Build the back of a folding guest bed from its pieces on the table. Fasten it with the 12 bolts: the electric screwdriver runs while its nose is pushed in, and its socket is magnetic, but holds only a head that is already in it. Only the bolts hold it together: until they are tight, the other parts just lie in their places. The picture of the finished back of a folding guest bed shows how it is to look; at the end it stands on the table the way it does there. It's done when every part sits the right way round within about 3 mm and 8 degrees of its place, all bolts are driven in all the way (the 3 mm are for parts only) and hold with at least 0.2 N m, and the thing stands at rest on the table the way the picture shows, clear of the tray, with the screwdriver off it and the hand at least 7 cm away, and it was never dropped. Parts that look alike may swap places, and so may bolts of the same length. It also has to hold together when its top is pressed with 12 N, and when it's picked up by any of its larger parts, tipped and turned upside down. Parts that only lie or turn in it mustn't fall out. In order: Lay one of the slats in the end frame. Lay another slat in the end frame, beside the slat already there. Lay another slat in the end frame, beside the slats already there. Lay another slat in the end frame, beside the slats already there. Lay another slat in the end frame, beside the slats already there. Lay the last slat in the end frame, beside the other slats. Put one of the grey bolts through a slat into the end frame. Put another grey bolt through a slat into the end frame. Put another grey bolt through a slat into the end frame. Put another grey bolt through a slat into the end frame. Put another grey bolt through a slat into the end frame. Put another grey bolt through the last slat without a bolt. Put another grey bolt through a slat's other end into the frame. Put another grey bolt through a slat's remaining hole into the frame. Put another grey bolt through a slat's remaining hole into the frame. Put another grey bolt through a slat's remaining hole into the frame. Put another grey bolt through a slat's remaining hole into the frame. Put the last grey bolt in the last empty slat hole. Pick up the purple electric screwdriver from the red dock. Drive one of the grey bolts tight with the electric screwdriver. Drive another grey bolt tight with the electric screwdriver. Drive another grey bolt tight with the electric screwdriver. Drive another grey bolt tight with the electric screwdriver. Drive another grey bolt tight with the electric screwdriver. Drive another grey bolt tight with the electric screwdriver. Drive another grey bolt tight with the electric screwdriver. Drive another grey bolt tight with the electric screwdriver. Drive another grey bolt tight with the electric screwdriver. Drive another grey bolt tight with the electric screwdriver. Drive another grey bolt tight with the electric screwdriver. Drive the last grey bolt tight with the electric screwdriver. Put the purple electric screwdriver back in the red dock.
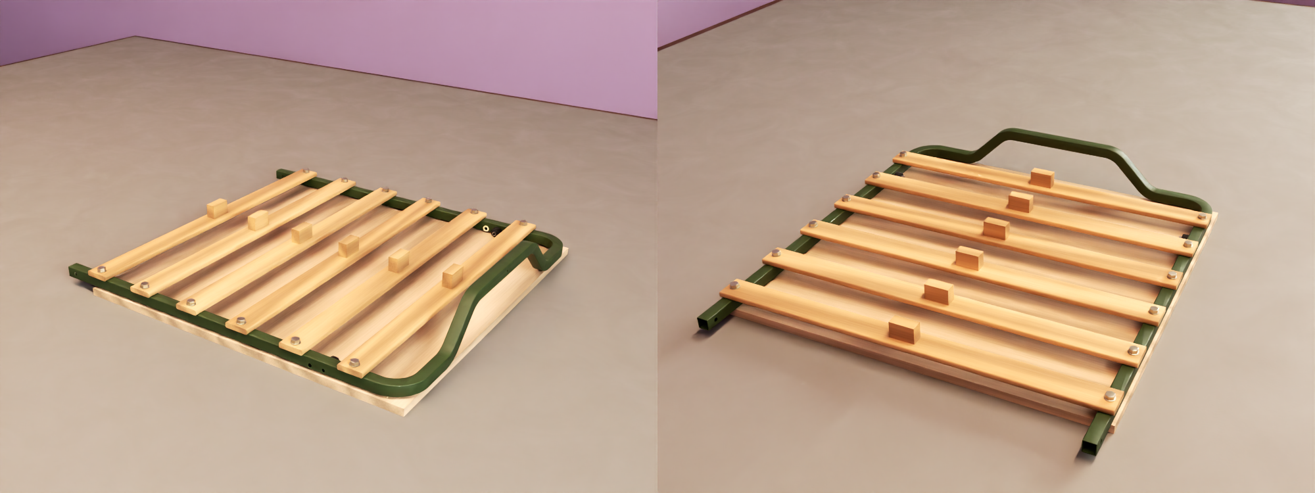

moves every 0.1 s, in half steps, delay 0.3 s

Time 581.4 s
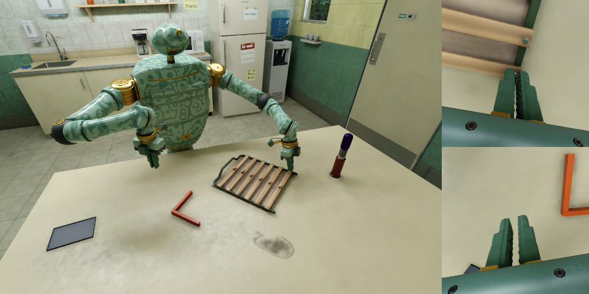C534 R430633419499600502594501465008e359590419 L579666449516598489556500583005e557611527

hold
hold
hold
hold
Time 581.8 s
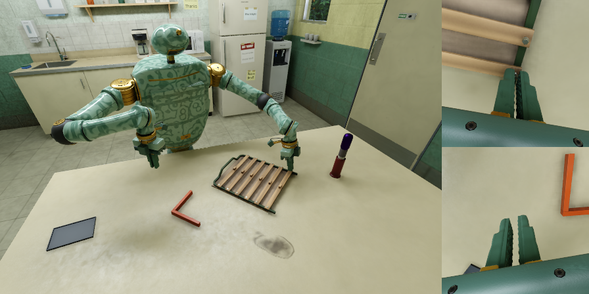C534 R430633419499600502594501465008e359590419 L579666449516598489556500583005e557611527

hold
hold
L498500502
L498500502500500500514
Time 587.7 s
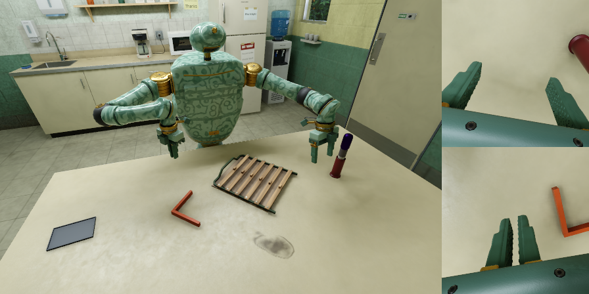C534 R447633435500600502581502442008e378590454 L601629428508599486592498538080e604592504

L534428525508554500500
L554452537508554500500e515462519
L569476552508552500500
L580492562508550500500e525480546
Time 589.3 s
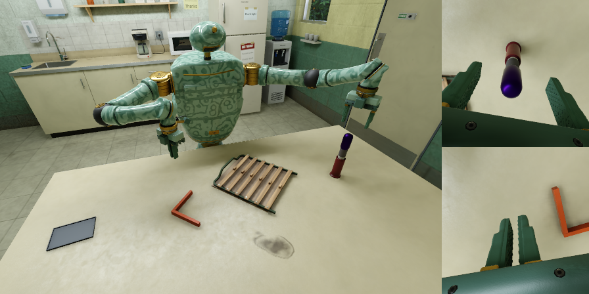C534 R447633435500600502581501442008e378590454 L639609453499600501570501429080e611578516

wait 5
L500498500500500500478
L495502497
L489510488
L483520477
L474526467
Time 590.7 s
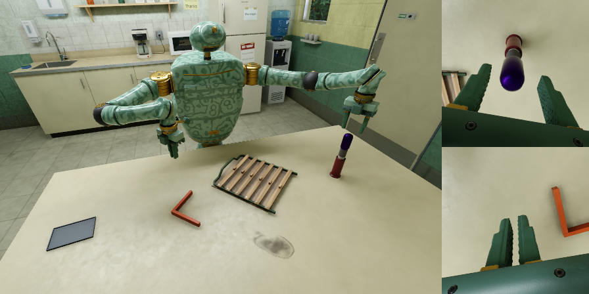C534 R447633435500600502581502442008e378590454 L633615446500600501570501429058e609581511

L500562500
L502554500
L502542500
L500530500
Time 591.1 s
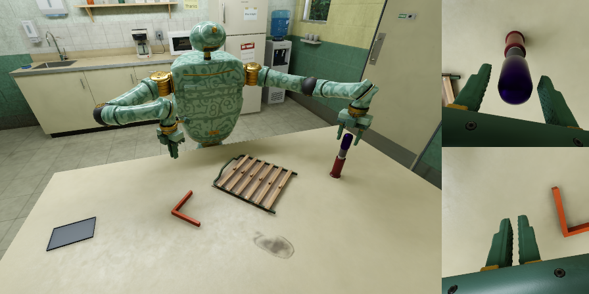C534 R447633435500600502581502442008e378590454 L632629445500600501570500429058e609588512

L500518502
L500508500
L500504500
hold
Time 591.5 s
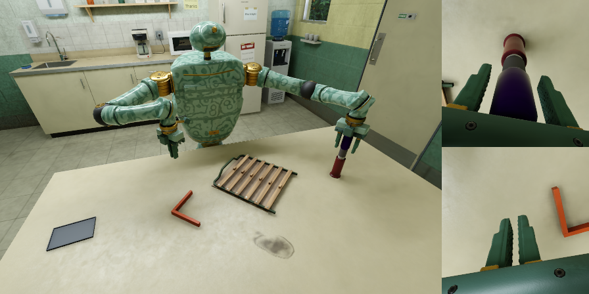C534 R447633435500600502581502442008e378590454 L632636445500600501570500429058e609592512

hold
L500498502500500500460
L500498502500500500460
L500498502500500500460
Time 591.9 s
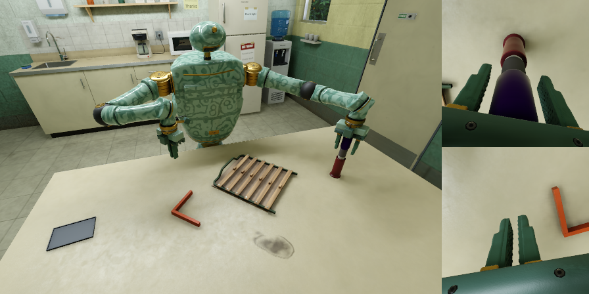C534 R447633435500600502581502442008e378590454 L632637444500600501570500429058e608592512

L500498500500500500490
L502498498500500500490
L502498498500500498490
hold
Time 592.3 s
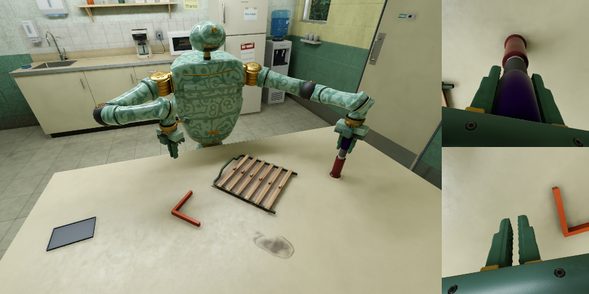C534 R447633435500600502581501442008e378590454 L632637445500600501570501429036e608592512

L502498498498500498500
hold
hold
hold
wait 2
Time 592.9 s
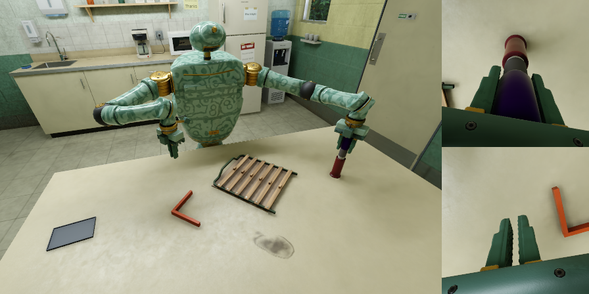C534 R447633435500600502581501442008e378590454 L632637445500600502570502429036e608592512

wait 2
L502496498
L502488498
L502472498
L502452498
L500436500
L500424500
L500418500
L498414500
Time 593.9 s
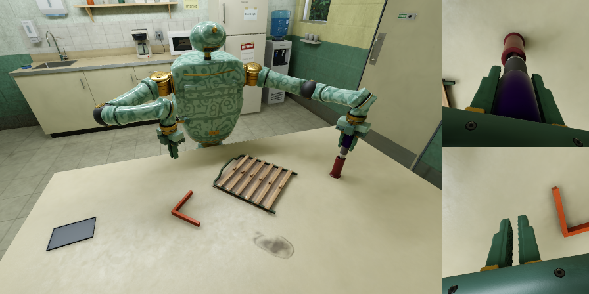C534 R447633435500600502581502442008e378590454 L632630444500600501570501429036e609588511

L496418501
L498434500
L500456500
L500480502
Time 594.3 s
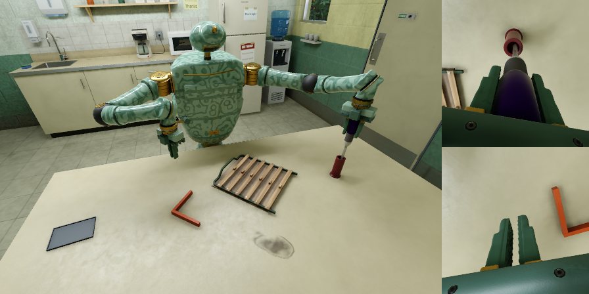C534 R447633435500600502581502442008e378590454 L632612444500600501570500429036e608578509

hold
hold
hold
hold
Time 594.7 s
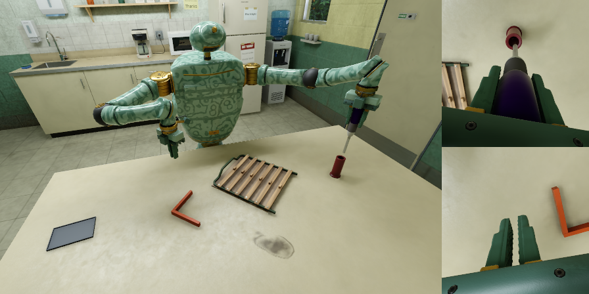C534 R447633435500600502581502442008e378590454 L632605444500600501570501429036e607575508

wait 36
B499504493
B496512481
L500496502 B494521468
B493528455
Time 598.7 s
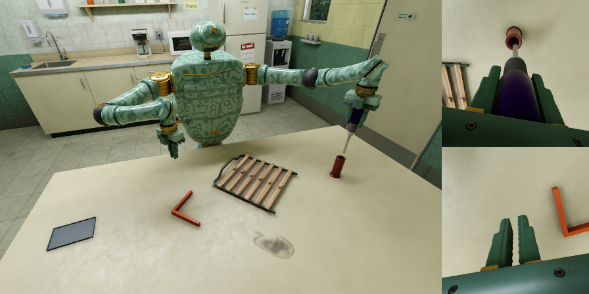C534 R446633436500600502581502441008e378590455 L632605443500600501569500428036e607575507

B491535444
B489540436
B489544431
B489546429
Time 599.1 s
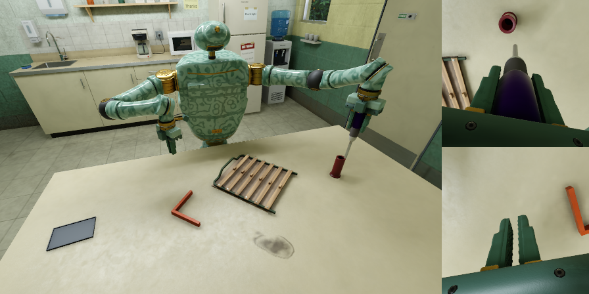C534 R442633446500600502573502431008e376590475 L627605429500600501559501420036e611575496

B489544430
B490542433
B490538440
B491531450
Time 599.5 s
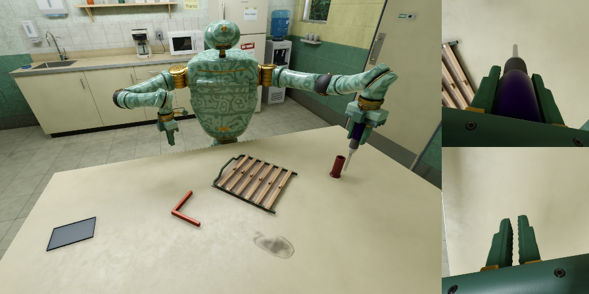C534 R438633465500600502556502417008e380590507 L615605409500600501541501409036e613575477

B494523463
B496515477
B498506490
hold
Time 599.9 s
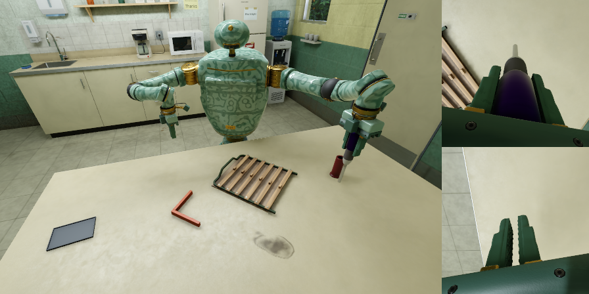C534 R438633479501600502543501410008e387590529 L604605396501600501526501403036e613575463

hold
hold
hold
hold
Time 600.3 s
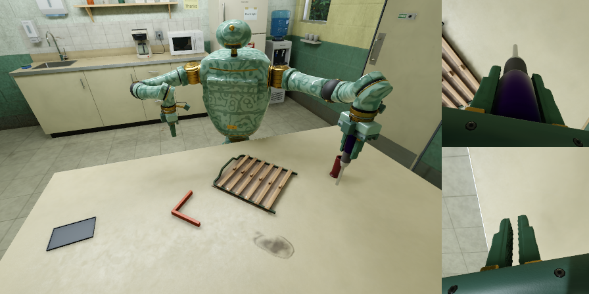C534 R437633480501600502541501409008e388590531 L602605395501600501524500403036e612575462

hold
hold
hold
hold
hold
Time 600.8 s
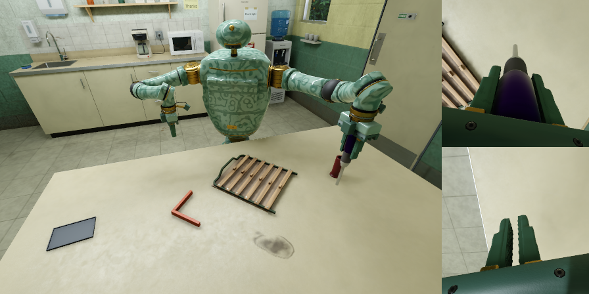C534 R438633480501600502541502409008e387590531 L602605395501600501524501403036e612575462

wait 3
R506500501500498498497 L492498502
R521504495497496497500 L478502501500498500500
R544508488493492495500 L455508502500494500500
R571514480490488492497 L431514501500492500500
R589520476488484491500 L412518502500490500500
R597522478487482489500 L405520499500488500500
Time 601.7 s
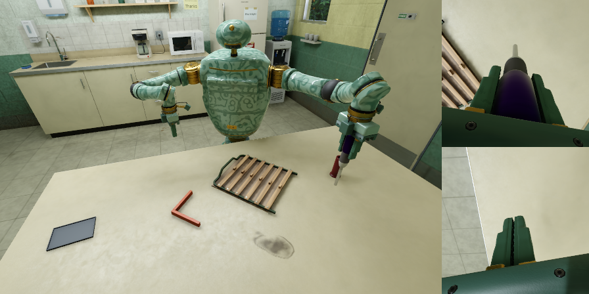C534 R441634479502600500543499410001e389592528 L599606395501600501526500403036e611576461

R600522479485482489500e545544455 L403520498500488500500
R602522479485482487500 L402520500500488500500
R602522479487482487500 L400520500500488500500
R602524479487482487500 L400522500500488500500
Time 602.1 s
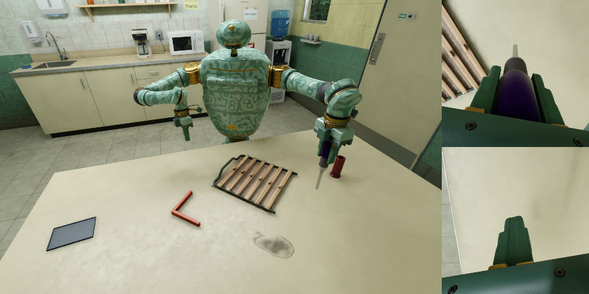C534 R461638474510599492553488416000e398599517 L579611394501600501534500406036e604577458

R602524479485482487500 L404524501498490500500
R602522479485484487500e556526465 L411526504498490500500
R602522479485482487500 L427530504500492502500
R604524478485482487500e558514466 L451536503500496502500
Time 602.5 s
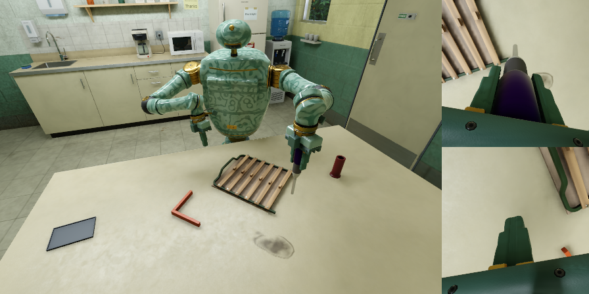C534 R483644469520597485563475426000e410607508 L557616394502600501542500409036e591579454

R606524478485482489500 L476534501
R603520476485482489500 L492524500
R591520477487484489500 L498514500
R575526479490488490500e548512487
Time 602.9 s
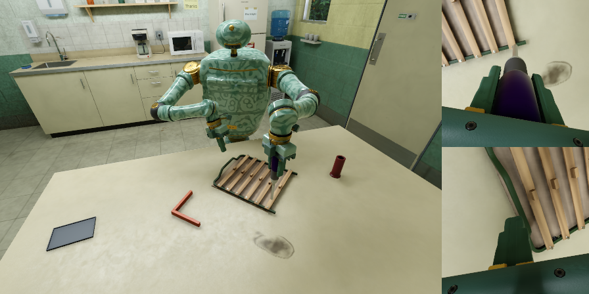C534 R506650464531593478569462438000e424611500 L543624395501600501547500412036e583583453

R558532483492492492500 L500498502
R540532485
R524530488498498498500
R513522495
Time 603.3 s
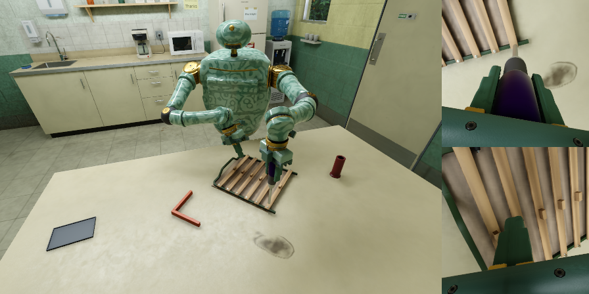C534 R525655458540588475572453449000e435614497 L542627394501600500546500411036e583584453

R508510498
hold
R500500500
hold
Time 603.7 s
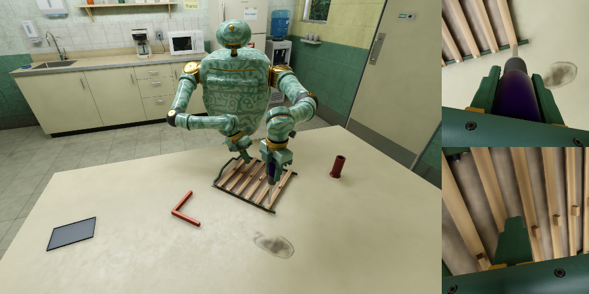C534 R530661456541587474572451451000e439617497 L542628394501600501546500411036e583584453

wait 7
R500502502
R500512498
R499522496
R500522498
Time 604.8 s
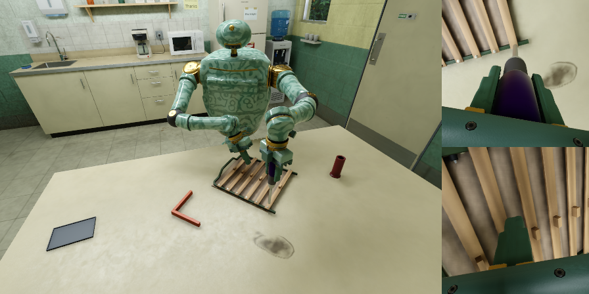C534 R530662456541587474572451451000e440617498 L543628394501600501546500411036e583584453

R502514498
R502506500
hold
hold
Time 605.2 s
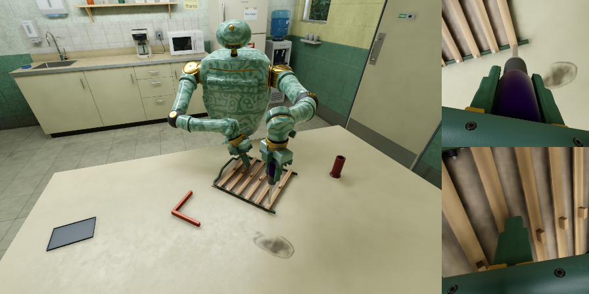C534 R530666455541587474572451451000e440619498 L542628394501600501546500411036e583584453

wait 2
R498504500
R498508500
R500510502
R500510502500502500500
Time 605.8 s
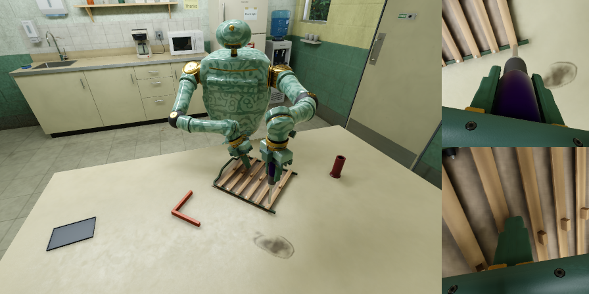C534 R530667455541587474572451451000e440620499 L543628394501600501546500411036e583584453

R500512502
hold
hold
hold
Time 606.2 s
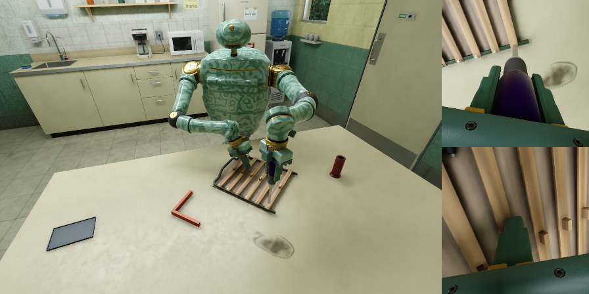C534 R530667455541587473572451451000e440620499 L542627395501600500546500411036e583584453

hold
hold
Re499478486
hold
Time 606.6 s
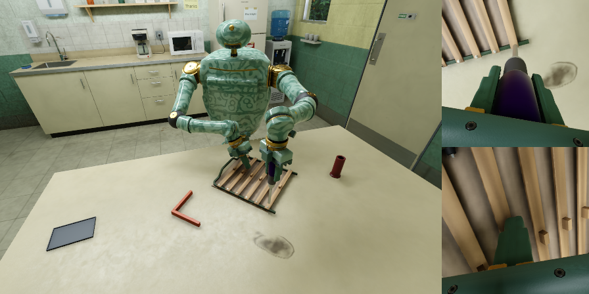C534 R530667455541587473572450451000e440620499 L542627395501600501546500411036e583584453

hold
hold
hold
L498500500
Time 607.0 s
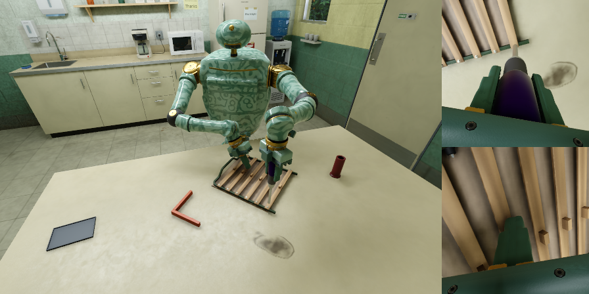C534 R530667455541587473572450451000e439617497 L542627395501600500546500411036e583584453

L496506499
L494508499
L494508499
L496506501
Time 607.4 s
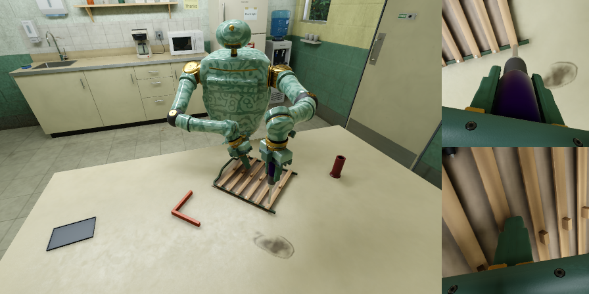C534 R530667455541587473572450451000e439617497 L542628394501600501546500411036e583585453

L500502500
hold
L500498500500498500500
hold
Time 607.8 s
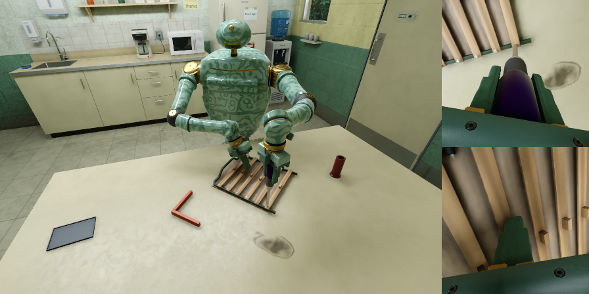C534 R530667455541587473572450451000e439617497 L541630394501600500546500411036e582586453

hold
hold
hold
hold
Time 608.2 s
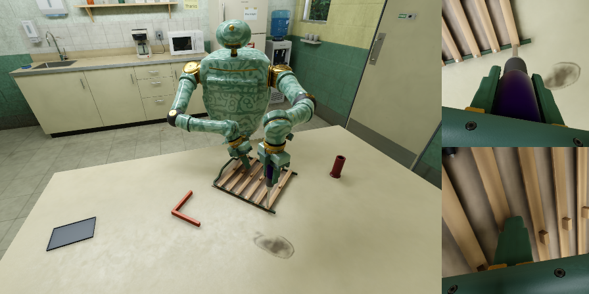C534 R530667455541587473572450451000e439617497 L541630394501600500547500412036e582586453

hold
L502500498
L502504498
L502508498
L502506500
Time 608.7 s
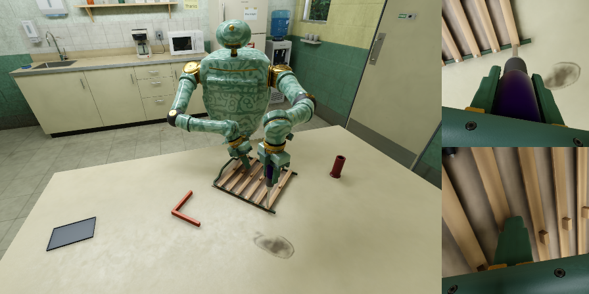C534 R530667455541587473572450451000e439617497 L541630394501600500547500412036e582586453

L500506500
L500508500500498500500
L500502500500486500500
L500504500500472500500
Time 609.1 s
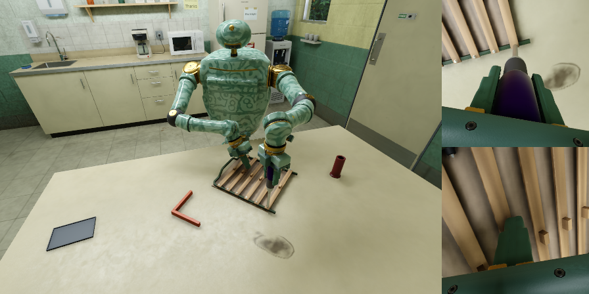C534 R530667455541587473572450451000e439617497 L541632394501600500547500412036e582587453

L500506500500464500500
L502506500500462500500
L502504500500464500500
L502504500500464500500
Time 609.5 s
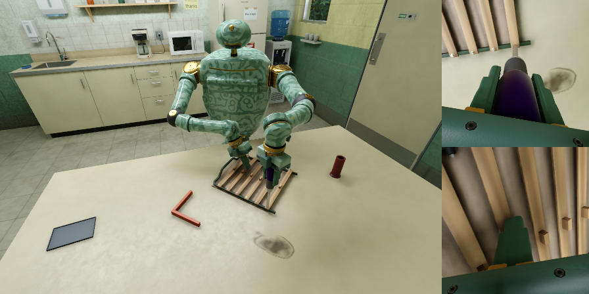C534 R530667455542587473572450451000e439617497 L541632394501600500562500422036e581586453

L500506500500464500500
L502506500500464500500
L502506500500462500500
L502506500500462500500
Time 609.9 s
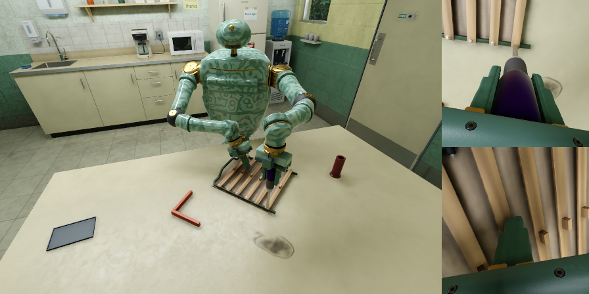C534 R530667455542587473572450451000e439617497 L541633394501600500581500442036e582586453

L502506500500464500500
L502506500500464500500
L502506500500464500500
L502506500500466500500
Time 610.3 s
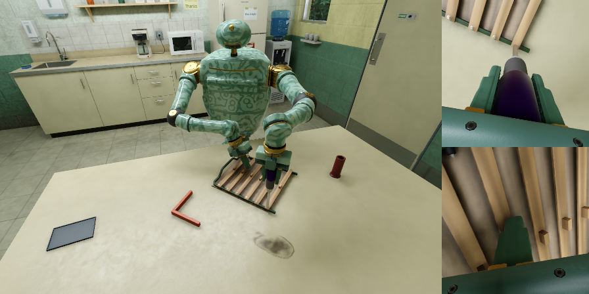C534 R530667455542587473572450451000e439617497 L541633394500600500594500467036e582585453

L502506500500478500500
hold
hold
hold
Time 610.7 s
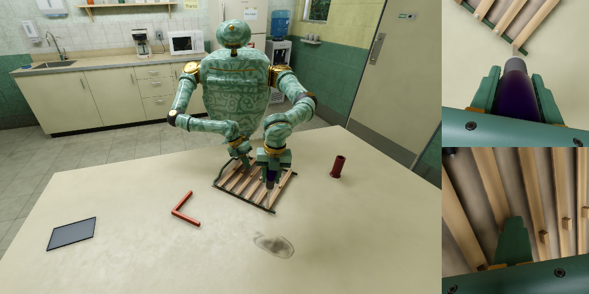C534 R530667455542587473572450451000e439617497 L541633394500600500599500489036e582584453

hold
hold
hold
L500508500
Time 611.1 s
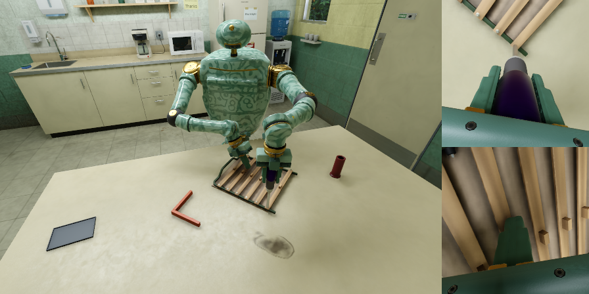C534 R530667455542587473572450451000e439617497 L541633394500600500599500489036e582584453

hold
hold
hold
L502506500
